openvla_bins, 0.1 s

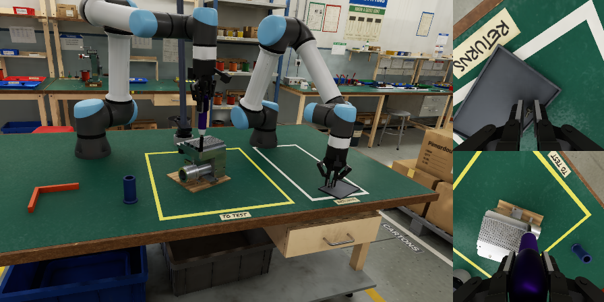R -79 -157 1032, -5 93 37, -45 31 -84, 34. L 404 118 1182, -6 93 36, -97 -15 21, 12. Camera 544, 7 -93 -36

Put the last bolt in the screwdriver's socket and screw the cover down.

128 128 128 128 128 128 3 128 128 128 128 128 128 36
